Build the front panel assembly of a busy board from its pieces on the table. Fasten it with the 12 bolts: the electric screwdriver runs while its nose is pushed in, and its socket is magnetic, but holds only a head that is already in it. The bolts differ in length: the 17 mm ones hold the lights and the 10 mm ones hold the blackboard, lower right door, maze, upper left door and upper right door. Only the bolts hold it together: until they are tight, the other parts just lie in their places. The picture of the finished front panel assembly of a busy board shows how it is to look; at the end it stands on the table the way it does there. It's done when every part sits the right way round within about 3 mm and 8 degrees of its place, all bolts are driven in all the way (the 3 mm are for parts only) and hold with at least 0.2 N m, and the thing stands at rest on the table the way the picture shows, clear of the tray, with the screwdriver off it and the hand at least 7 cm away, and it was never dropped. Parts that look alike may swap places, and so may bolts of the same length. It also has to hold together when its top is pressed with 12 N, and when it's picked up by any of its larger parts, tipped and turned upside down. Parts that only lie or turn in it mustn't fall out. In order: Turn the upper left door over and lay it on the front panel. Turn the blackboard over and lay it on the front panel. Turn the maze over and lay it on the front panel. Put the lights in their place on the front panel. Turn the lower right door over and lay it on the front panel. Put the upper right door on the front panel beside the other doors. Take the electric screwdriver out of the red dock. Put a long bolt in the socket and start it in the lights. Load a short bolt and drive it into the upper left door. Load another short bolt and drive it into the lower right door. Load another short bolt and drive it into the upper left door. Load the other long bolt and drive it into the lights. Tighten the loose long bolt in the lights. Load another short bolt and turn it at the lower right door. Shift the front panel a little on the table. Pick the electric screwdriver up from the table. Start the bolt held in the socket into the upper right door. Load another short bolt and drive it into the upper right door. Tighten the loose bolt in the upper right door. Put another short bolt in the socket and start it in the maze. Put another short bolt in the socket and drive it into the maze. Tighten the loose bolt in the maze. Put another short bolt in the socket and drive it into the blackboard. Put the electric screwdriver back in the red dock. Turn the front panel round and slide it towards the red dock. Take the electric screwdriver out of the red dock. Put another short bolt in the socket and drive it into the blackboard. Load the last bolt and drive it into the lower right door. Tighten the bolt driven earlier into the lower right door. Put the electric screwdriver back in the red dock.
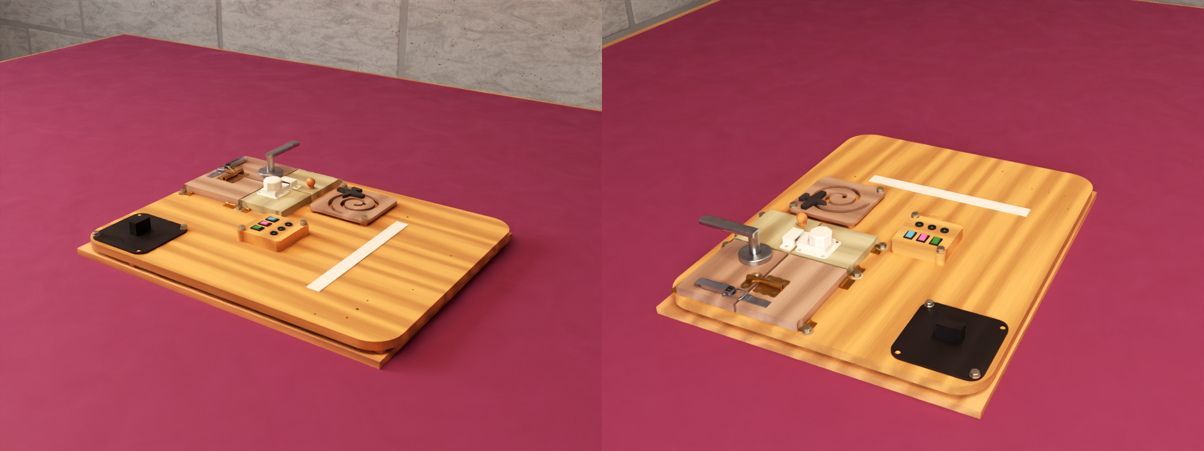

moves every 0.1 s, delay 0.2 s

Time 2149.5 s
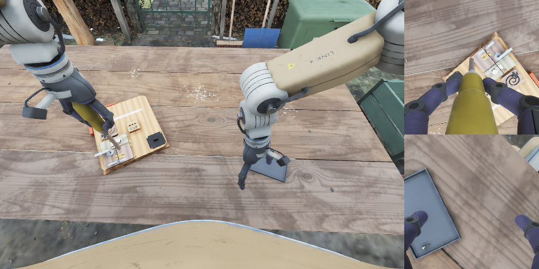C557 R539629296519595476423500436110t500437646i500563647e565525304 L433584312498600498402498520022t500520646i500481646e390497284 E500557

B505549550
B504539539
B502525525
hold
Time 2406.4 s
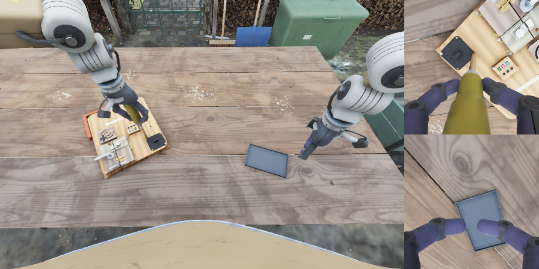C557 R578619311500600500435500424011t500486630i500513631e618528284 L444610337505600506402503519022t500519645i500480646e402520300 E500557

L499500498
L499500498
L500498499
L500498499
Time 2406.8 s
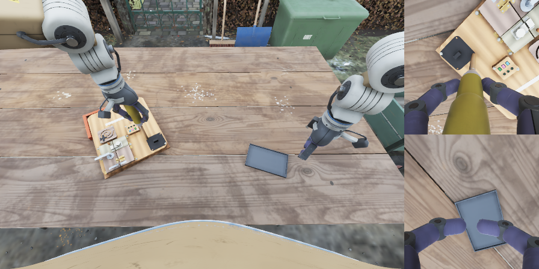C557 R578619311500600500435500424011t500486630i500513631e618528284 L444610337505600506402503519022t500518645i500480646e402520300 E500557

hold
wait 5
L498498499
L498499500
L498499499
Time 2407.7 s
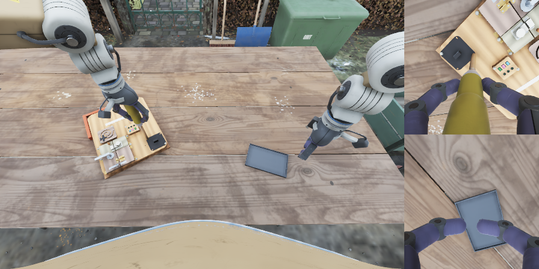C557 R578619311500600500435500424011t500486630i500513631e618528284 L444610337505600506402503519022t500519645i500480646e402520300 E500557

L498498498
L498499497
L499499497
L500499497
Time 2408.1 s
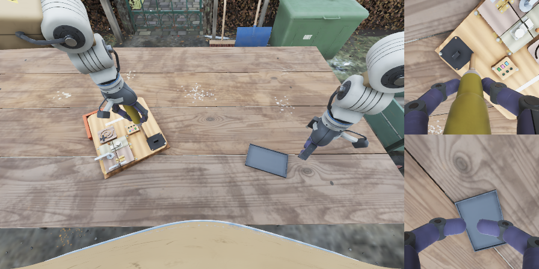C557 R578619311500600500435500424011t500486630i500513631e618528284 L444610337505600506402503519022t500519645i500480646e402520300 E500557

L501499497
L501499498
L501499499
L501499500
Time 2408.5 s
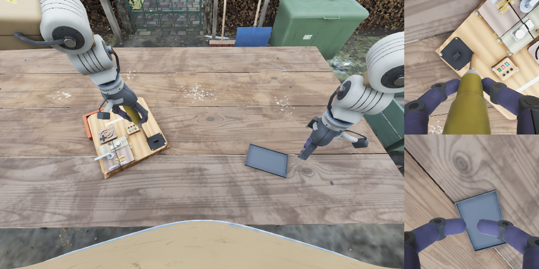C557 R578619311500600500435500424011t500486630i500513631e618528284 L444610336505600506402503519022t500519645i500480646e402520300 E500557

L500499500
L499499500
hold
L499499499
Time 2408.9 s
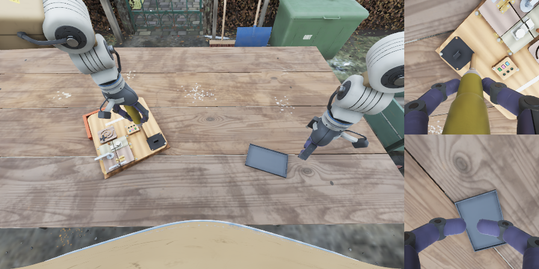C557 R578619311500600500435500424011t500486630i500513631e618528284 L444610337504600506402503519022t500519645i500480646e402520300 E500557

L499499498500501500500
L499498498500508500500
L499499498500515500500
L499499499501518500500
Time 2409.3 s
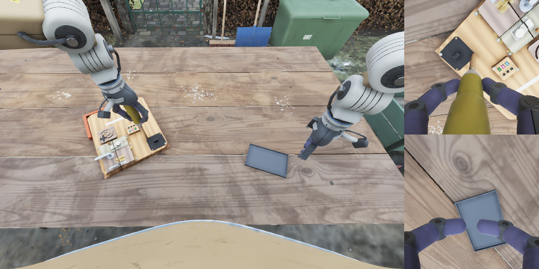C557 R578619311500600500435500424011t500486630i500513631e618528284 L444610337504600506402503521022t500519645i500480646e402520300 E500557

L499498499500519500500
L499498499500519500500
L499499499500519499500
L499499499500519499500
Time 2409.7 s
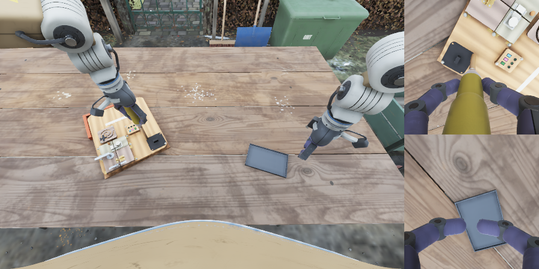C557 R578619311500600500435500424011t500486630i500513631e618528284 L444610337506600505410503544022t500519645i500480646e402519300 E500557

L499499499500519500500
L500499499500519500500
L500498499500519500500
L499499499500519500500
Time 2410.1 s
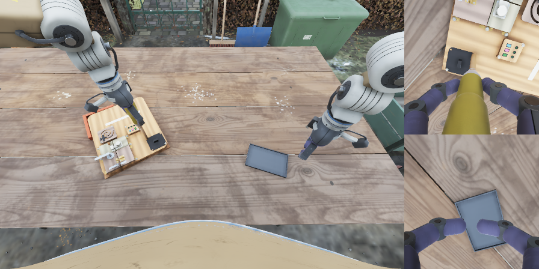C557 R578619311500600500435500424011t500486630i500513631e618528284 L444610337508600503429504570022t500519645i500480646e402519300 E500557

L500499499500518500500
L500498499500518500500
L499497499500519500500
L500498499500519499500
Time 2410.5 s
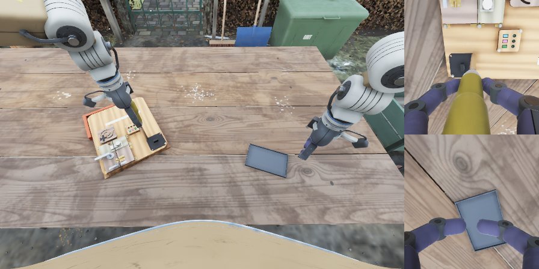C557 R578619311500600500435500424011t500486630i500513631e618528284 L444611337508600500451504587022t500519646i500480646e404518300 E500557

L500498499500518499500
L500498499500511500500
hold
L499499498
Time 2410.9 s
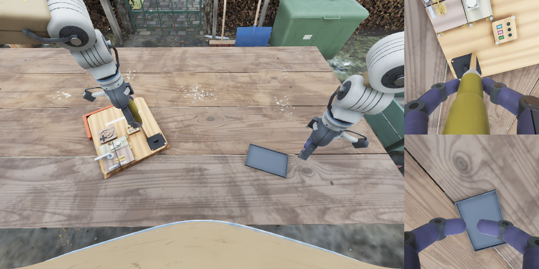C557 R578619311500600500435500424011t500486630i500513631e618527284 L444611337508600498476504597022t500519646i500480646e405517300 E500557

hold
Le488548505
hold
hold
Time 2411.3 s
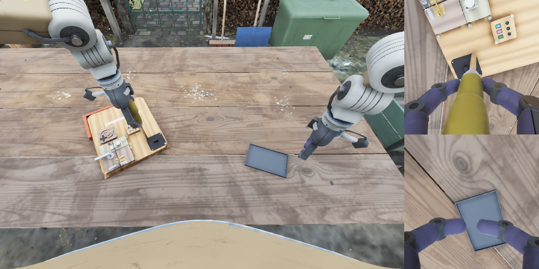C557 R578619311500600500435500424011t500486630i500513631e618527284 L444611337508600498477504597022t500519646i500480646e406517300 E500557

hold
hold
L500498498500500500500
hold
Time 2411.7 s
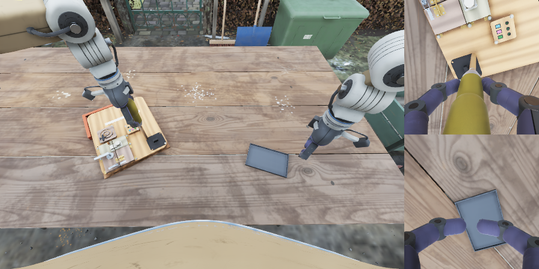C557 R578618310500600500435500424011t500486630i500513631e618527284 L444610337508600498477504597022t500519646i500480646e402528301 E500557

hold
hold
hold
hold
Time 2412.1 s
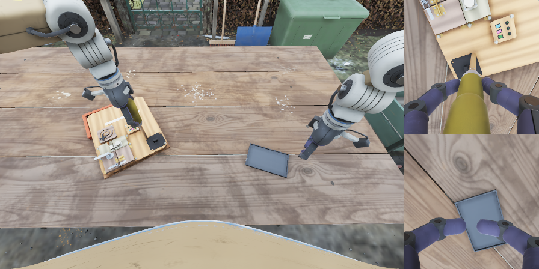C557 R578618310500600500435500424011t500486630i500513631e618527284 L444610337508600498477504597022t500519646i500480646e402528301 E500557

hold
hold
hold
hold
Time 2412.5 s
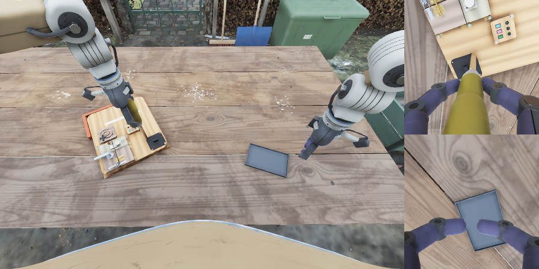C557 R578618310500600500435500424011t500486630i500513631e618527284 L444610337508600498477504597022t500519646i500480646e402528301 E500557

hold
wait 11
L499499498
L500500499499500501500i500544471
L500500499499500503500
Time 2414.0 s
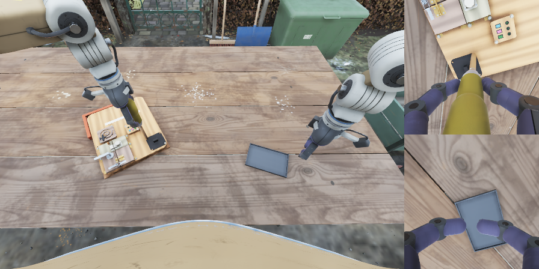C557 R578618310500600500435500424011t500486630i500513631e618527284 L444610337508600498477504597022t500519646i500480646e402528301 E500557

L500500498499500505500
L500499498498500506500
L499499498498501505500
L499499499499501503500
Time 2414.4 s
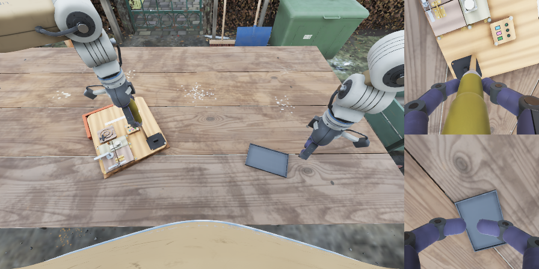C557 R578618311500600500435500424011t500486630i500513631e618527284 L444610337504600497477504597022t500519646i500480646e405527302 E500557

L499499498
hold
hold
hold
hold
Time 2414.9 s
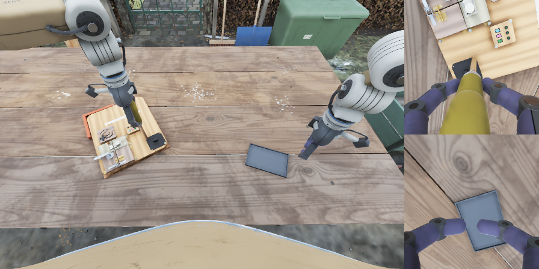C557 R578618310500600500435500424011t500486630i500513631e618527284 L444610337500600496477504597022t500519646i500480646e408527303 E500557

Le503507502
hold
hold
hold
hold
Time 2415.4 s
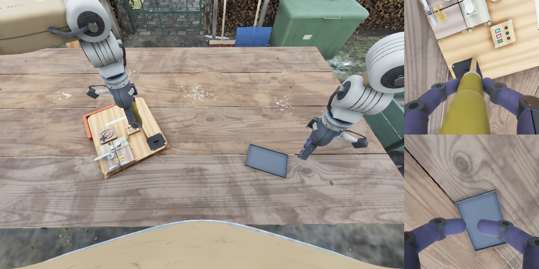C557 R578619311500600500435500424011t500486630i500513631e618527284 L444611337500600496477504597022t500519646i500480646e408529303 E500557

hold
hold
hold
hold
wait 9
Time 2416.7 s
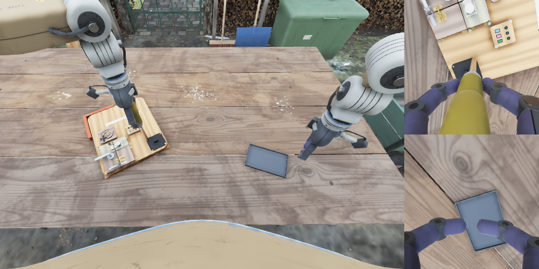C557 R578620311500600500435500424011t500486630i500513631e618528284 L444611337500600496477504597022t500519646i500480646e408530303 E500557

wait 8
Lt500471486i500543473
Lt500477490i500536480
Lt500483494i500529486
Lt500489497i500520492
L499498498t500493498i500515494e503496500
L499497498t500494498i500511496
L499496498t500494498i500509497e504494500
Lt500495499i500507498
L500497499501500501500t500495499i500506498e503494501
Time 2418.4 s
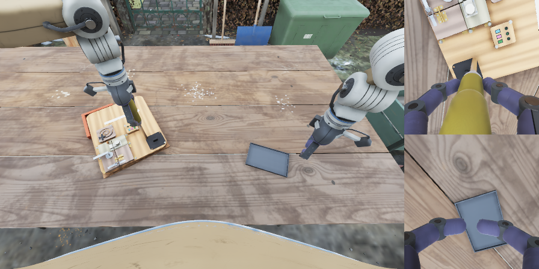C557 R578617310500600500435500424011t500486630i500513631e618527284 L444609337500600496477504597024t500521646i500480647e408526303 E500557

L500497498502500501500t500496499i500505498
L500498498502500501500i500504499e502494500
L499498498502500502500
L500498498503500502500i500504499e503495500
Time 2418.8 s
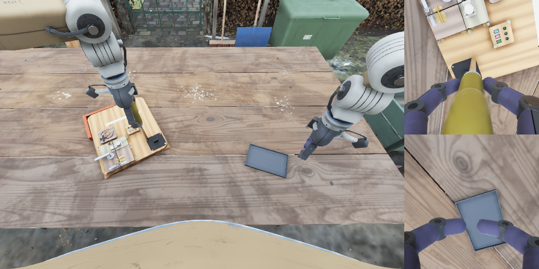C557 R578619311500600500435500424011t500486630i500513631e618527284 L444610337499600497477503597025t500521647i500479647e409526303 E500557

L500499499t500497499
L499500499i500504499e503496500
hold
L499500499i500503499e504496500
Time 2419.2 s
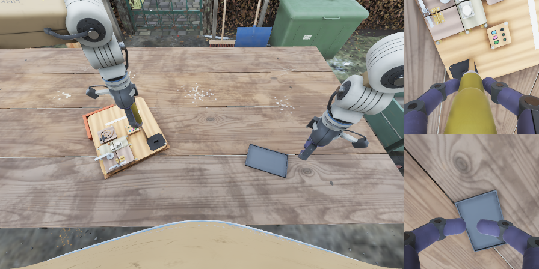C557 R578619311500600500435500424011t500486630i500513631e618528284 L444610337497600500477499597026t500521647i500479647e409524303 E500557

L500501499
L500502498e504498501
hold
hold
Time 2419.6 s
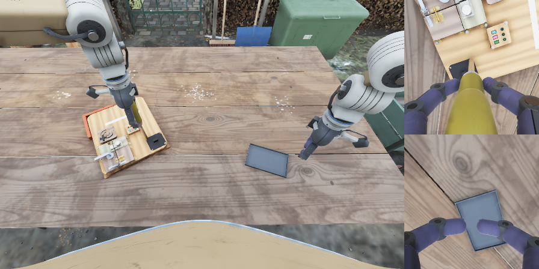C557 R578619311500600500435500424011t500486630i500513631e618527284 L444610337497600500477499597026t500521647i500479647e410521303 E500557

hold
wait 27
L498501498t500498499i500502500
Lt500499500i500501500
Lt500501500i500499500
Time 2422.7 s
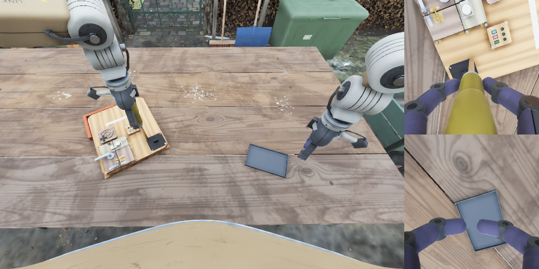C557 R578620311500600500435500424011t500486630i500513631e618528284 L444611337497600501477499597026t500521647i500479647e410521303 E500557

Lt500503500i500497500
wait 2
L499500499t500504500i500498500
Li500498500
Li500498500
Li500498500
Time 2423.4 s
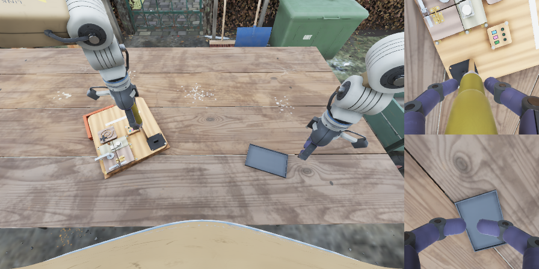C557 R578620311500600500435500424011t500486630i500513631e618528284 L444611337497600500477499597033t500525646i500475647e410521303 E500557

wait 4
Lt500494500i500506500
hold
Lt500494500
Lt500494500i500506500
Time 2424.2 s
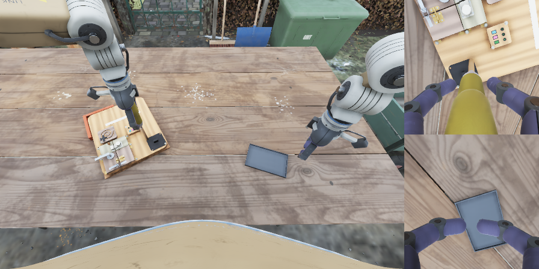C557 R578620311500600500435500424011t500486630i500513631e618528284 L444611337497600500477499597036t500526646i500474647e410521303 E500557

Lt500498499i500502499
Lt500486494i500520492
Lt500475488i500535482
Lt500469483i500544473
L499500498i500543474
Lt500469484
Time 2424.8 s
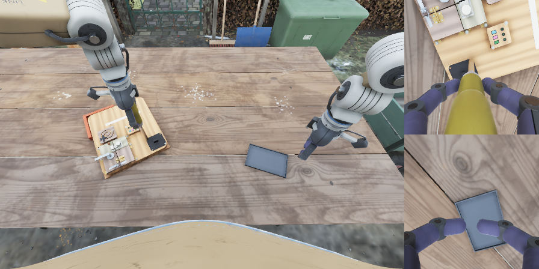C557 R578620311500600500435500424011t500486630i500513631e618528284 L444611337497600500477499597022t500519645i500480646e410521303 E500557

hold
Li500543474
hold
hold
hold
hold
hold
hold
hold
hold
hold
hold
hold
hold
hold
hold
hold
Lt500470484
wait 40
Li500543473
hold
hold
hold
hold
hold
hold
hold
hold
hold
hold
hold
hold
hold
hold
hold
hold
hold
hold
hold
hold
hold
hold
hold
hold
hold
L499499498
L499498498
L499493499
L499485499e504486497
L496478497
L492474494
L485477491500500499500
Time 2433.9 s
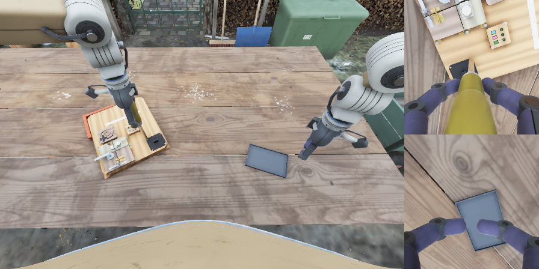C557 R578619311500600500435500424011t500486630i500513631e618528284 L444610337497600500477499597022t500519645i500480646e410519302 E500557

L476485488
L468492485499500499500e472494487
L465496483
L465497482499500499500
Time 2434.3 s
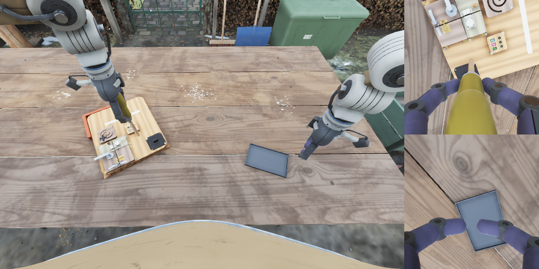C557 R578619311500600500435500424011t500486630i500513631e618527284 L439600334497600501477499597022t500519645i500480646e402512298 E500557

L465498482499500499500
L465498482499500499500
L465498482499500499500
L466498482499500499500
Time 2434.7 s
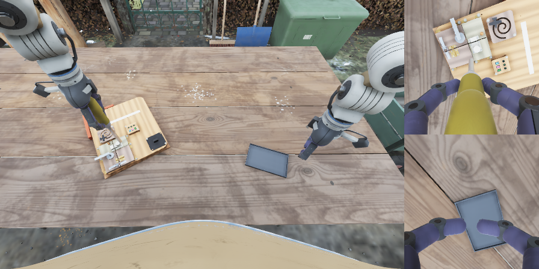C557 R578619311500600500435500424011t500486630i500513631e618527284 L423599327499600500477500597022t500519645i500480646e388512290 E500557

L469498484e478502479
L474500486500500499500
L481502490
L489506494
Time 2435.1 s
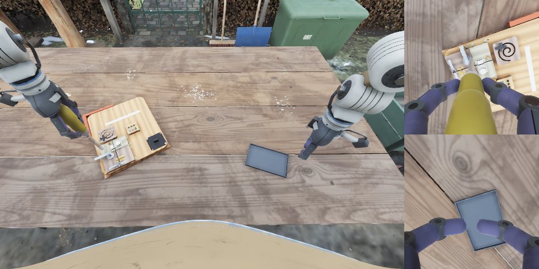C557 R578619311500600500435500424011t500486630i500513631e618527284 L409599320501600499477501597022t500519645i500480646e377513280 E500557

L496511497
L500514498
L501514498
L501510498
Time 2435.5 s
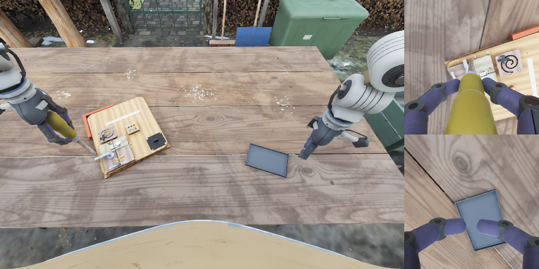C557 R578619311500600500435500424011t500486630i500513631e618527284 L403603317502600499477501597022t500519645i500480646e372516277 E500557

L501506499500500500500
L500502499
hold
hold
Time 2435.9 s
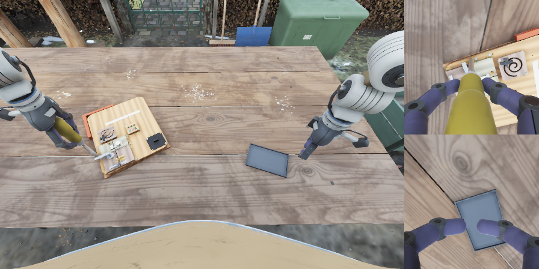C557 R578619311500600500435500424011t500486630i500513631e618527284 L403608317502600499477502597022t500519645i500480646e372519278 E500557

L501498499
hold
hold
hold
hold
hold
hold
hold
hold
hold
Lt500470485
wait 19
L501499497
L502500497
L502500497
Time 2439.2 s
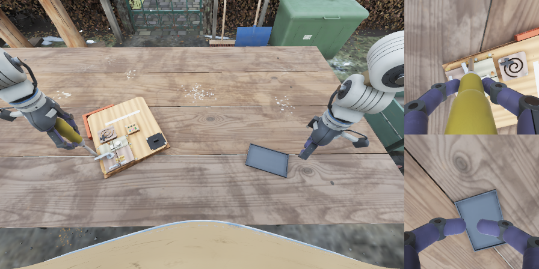C557 R578619311500600500435500424011t500486630i500513631e618527284 L403609317502600499477502597022t500519645i500480646e372519278 E500557

L503500497
hold
L502498499
hold
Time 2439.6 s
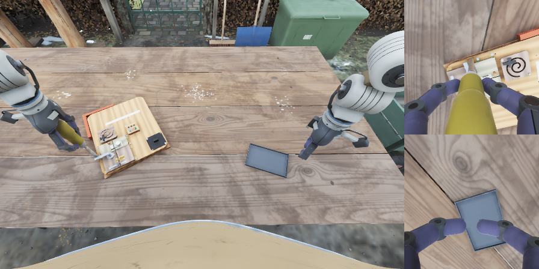C557 R578619311500600500435500424011t500486630i500513631e618527284 L404610316502600499477502597022t500519645i500480646e372519278 E500557

L501498499
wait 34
L501498499
L501499499
hold
hold
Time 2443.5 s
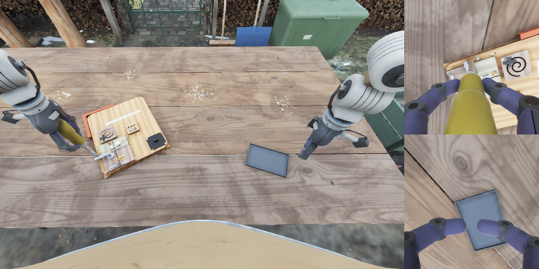C557 R578619311500600500435500424011t500486630i500513631e618527284 L404610316502600499477502597022t500519645i500480646e373519278 E500557

L500499499
hold
L500498499
hold
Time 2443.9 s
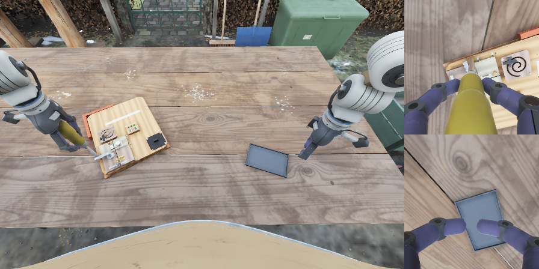C557 R578619311500600500435500424011t500486630i500513631e618527284 L404610317502600499477502597022t500519645i500480646e373520278 E500557

hold
hold
hold
hold
hold
Li500544472
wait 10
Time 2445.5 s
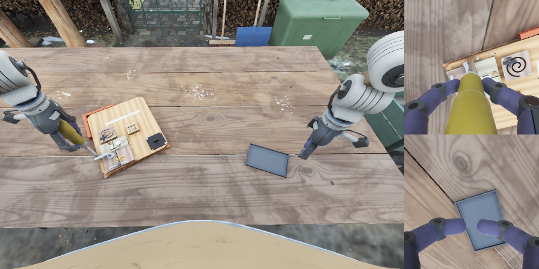C557 R578619311500600500435500424011t500486630i500513631e618527284 L404610317502600499477502597022t500519645i500480646e373520278 E500557

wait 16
L501498499
hold
hold
L501499498
hold
L500498499
hold
L501499500
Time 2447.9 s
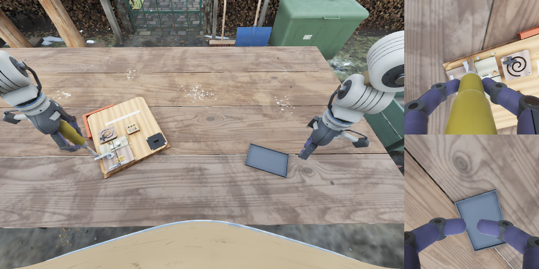C557 R578619311500600500435500424011t500486630i500513631e618527284 L404610317502600499477502597022t500519645i500480646e373520278 E500557

hold
L501499498
hold
hold
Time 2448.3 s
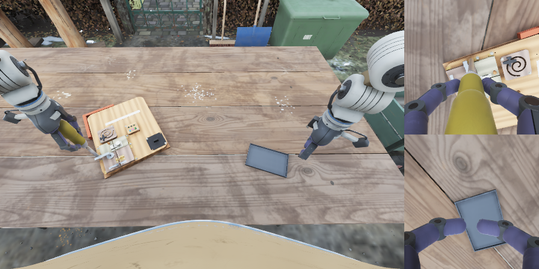C557 R578619311500600500435500424011t500486630i500513631e618527284 L404610317502600499477502597022t500519645i500480646e373520279 E500557

L500498498
hold
L500499499500502500500
L500499499500508500500
L500498499500515500500
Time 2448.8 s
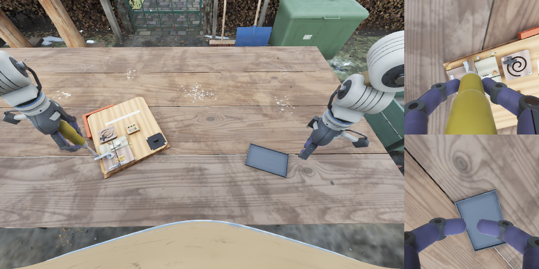C557 R578619311500600500435500424011t500486630i500513631e618527284 L404610316502600499477502597022t500519646i500480646e372520278 E500557

L500498499501517500500
L500499499501517499500
L500499499501517499500
L501498499501518500500
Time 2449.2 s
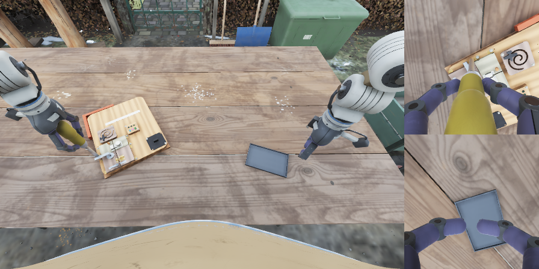C557 R578619311500600500435500424011t500486630i500513631e618527284 L404610317502600499495501600022t500519646i500480646e372520278 E500557

L501498499501517500500
L501499499501517500500
L500499499501517500500
L500498499501517499500
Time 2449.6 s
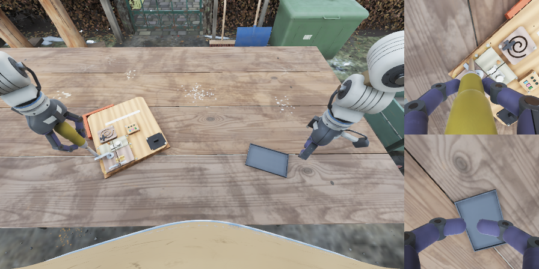C557 R578619311500600500435500424011t500486630i500513631e618527284 L405610317503600500521500598022t500519646i500480646e372520278 E500557

L500498499501517499500
L501498499501517500500
L501499499501518500500
L501499499500518500500
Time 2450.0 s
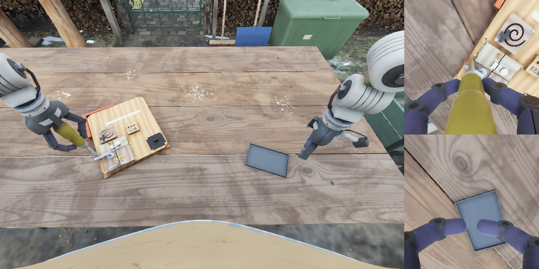C557 R578619311500600500435500424011t500486630i500513631e618527284 L405611317503600500545498589022t500519646i500480646e372520277 E500557

L500499499500517499500
L500499498501517499500
L500499498501517499500
L500499498501515500500
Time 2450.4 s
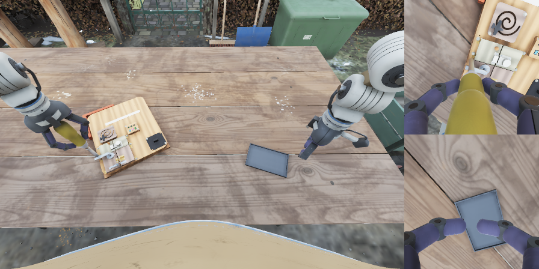C557 R578619311500600500435500424011t500486630i500513631e618527284 L405611317504600500567497574022t500519646i500480646e372519278 E500557

L500499499500509500500
hold
hold
hold
